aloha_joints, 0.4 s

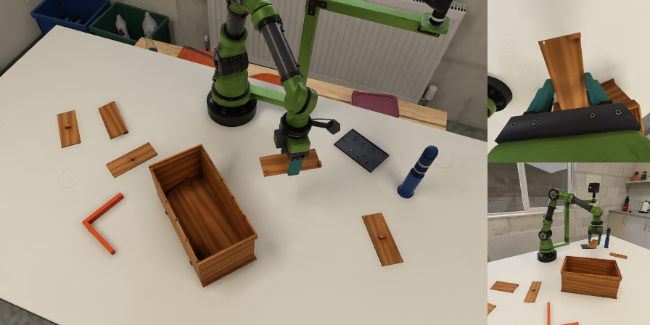R joints -43 13 2 102 -22 77 82, 274 275 190, 0 0 -100, 85 53 0, 59. Camera 871 370 1014, -54 -20 -82, -36 93 1
[-0.752, 0.219, 0.037, 1.785, -0.381, 1.342, 1.427, 0.63]

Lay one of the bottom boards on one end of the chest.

[-0.610, 0.315, -0.013, 1.555, -0.440, 1.517, 1.072, 0.57]
